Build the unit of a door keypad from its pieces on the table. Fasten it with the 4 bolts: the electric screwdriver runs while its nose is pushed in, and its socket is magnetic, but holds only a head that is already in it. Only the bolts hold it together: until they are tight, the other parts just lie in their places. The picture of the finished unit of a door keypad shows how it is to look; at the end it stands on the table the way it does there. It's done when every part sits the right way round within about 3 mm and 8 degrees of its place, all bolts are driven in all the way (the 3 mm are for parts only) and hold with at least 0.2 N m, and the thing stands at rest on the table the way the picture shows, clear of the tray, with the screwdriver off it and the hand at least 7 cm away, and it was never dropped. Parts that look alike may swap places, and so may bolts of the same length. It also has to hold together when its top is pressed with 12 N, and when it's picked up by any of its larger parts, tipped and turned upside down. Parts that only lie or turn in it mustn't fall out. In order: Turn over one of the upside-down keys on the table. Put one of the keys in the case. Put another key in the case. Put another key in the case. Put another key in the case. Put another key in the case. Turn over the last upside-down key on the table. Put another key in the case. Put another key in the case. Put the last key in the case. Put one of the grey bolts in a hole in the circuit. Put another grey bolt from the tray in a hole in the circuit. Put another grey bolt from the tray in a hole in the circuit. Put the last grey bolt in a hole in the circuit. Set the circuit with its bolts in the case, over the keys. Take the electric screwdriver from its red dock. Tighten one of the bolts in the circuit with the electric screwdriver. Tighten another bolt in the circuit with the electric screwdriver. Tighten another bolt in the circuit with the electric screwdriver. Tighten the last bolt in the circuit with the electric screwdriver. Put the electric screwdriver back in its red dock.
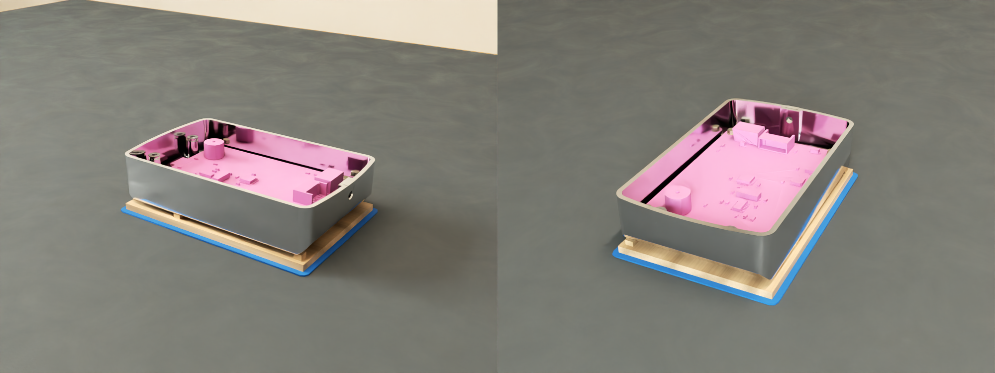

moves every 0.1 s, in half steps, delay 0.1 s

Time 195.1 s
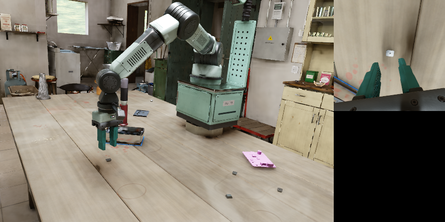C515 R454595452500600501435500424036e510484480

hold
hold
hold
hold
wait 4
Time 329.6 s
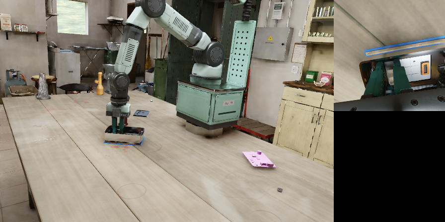C515 R454601506500600500600500497019e481466520

R500464500
R502436499e530450508
R515426489500498500500
R547444469500492500500
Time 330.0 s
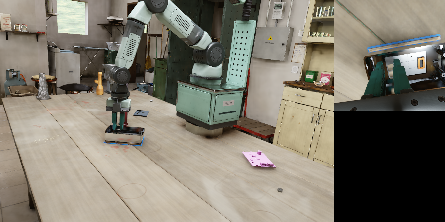C515 R454591506499600500600501497019e487456521

R576470455500486500505
R589488449500484500500
R590496447502484499500
R590502447500486497500
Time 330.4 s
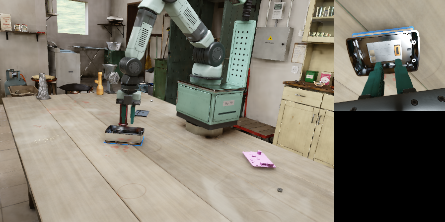C515 R472585495499600500600501508024e497451513

R590504447499486498500
R592502446500484500500
R591500445500484500500
R592502443500484500500
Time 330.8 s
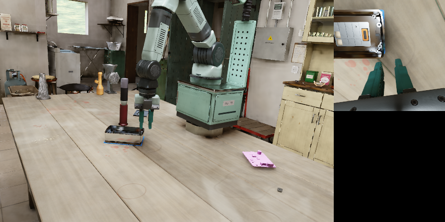C515 R492585483500600500598500519024e509449503

R592504446500484500505
R591502445500484500500
R590502443499484498503
R588502444499486498500
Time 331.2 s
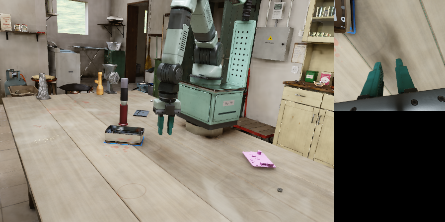C515 R511586471500600500595500530028e523450494

R590504443500486500500
R591506445500484500500
R590506447500484500500e573514472
R587506450500484500500
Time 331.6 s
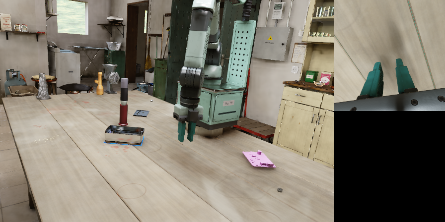C515 R528587461500600500592500539027e538452488

R588504447500484500503
R585502444499484498500
R587500443499484498504
R587500443500486500500
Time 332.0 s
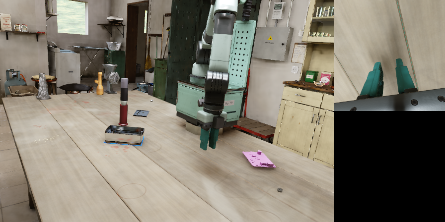C515 R549588448500600500586500551031e552455484

R588502444500486500500
R589502446500484500500e563526489
R591502449500484500503
R591502449499484498500
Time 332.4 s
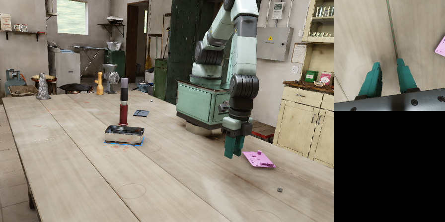C515 R565588437500600500580500560034e565461481

R592502446499484498500
R591502445500484500500
R586506445500486500500
R581518449500486500500
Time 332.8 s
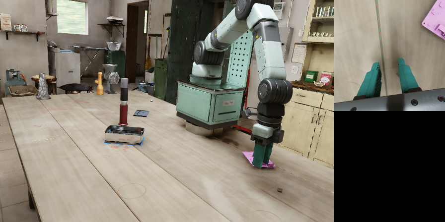C515 R585588426500600500573500569034e575470478

R564526462499490498505
R539530479497494500500
R517524490
R505514496500498500497
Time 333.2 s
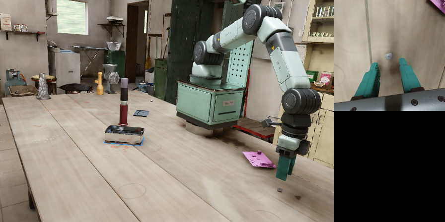C515 R597594419500600500568500573039e580479476

hold
hold
hold
hold
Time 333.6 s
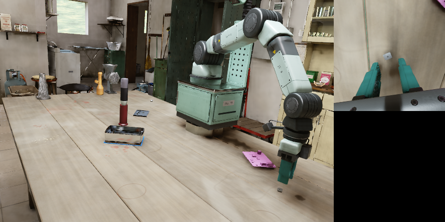C515 R596595419500600500568500574036e580480475

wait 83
R500500500500502500500
R500500500500508500500
R499502498500516500503
R498506501500530500500
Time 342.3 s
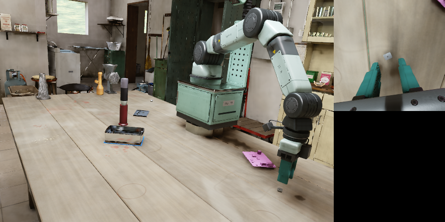C515 R596595419500600500571500571036e580480475

R497508502500546500496
R497510502500558500500
R497510502500562500492
R498512501500564500500e525510507
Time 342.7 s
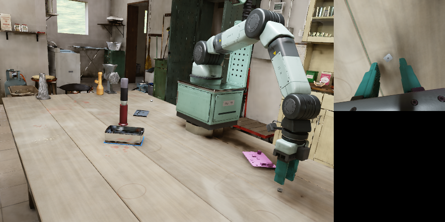C515 R596596419500600500591500542033e583481476

R498512501500564500500
R498510501500564500500
R497510500500566500500
R498510501500566500500
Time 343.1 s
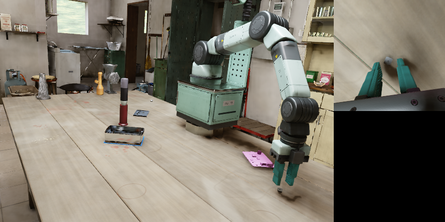C515 R595599419500600500600500495031e588484477

R498512501498560501497
R498520501498548501500
R497528502500530500500
R498524501500516500500
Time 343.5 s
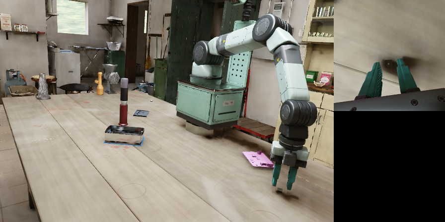C515 R595603419500600500589500455031e591487477

R498514501
R503508500
hold
R500504500
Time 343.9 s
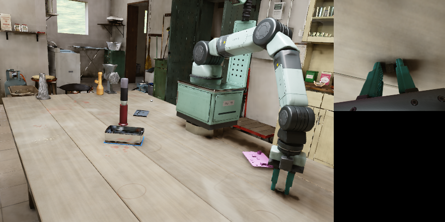C515 R595605419499600500588500453028e591489477

hold
hold
hold
hold
hold
hold
R500502500500500500500
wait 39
R500500500500502500500
R500494500500504500500
hold
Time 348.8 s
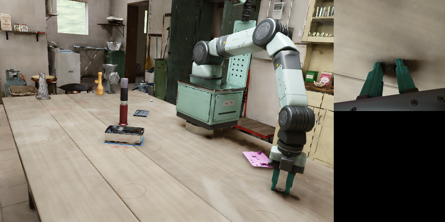C515 R595605419500600500588500452028e591488477

R500496500
hold
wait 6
R500500500500500500483
hold
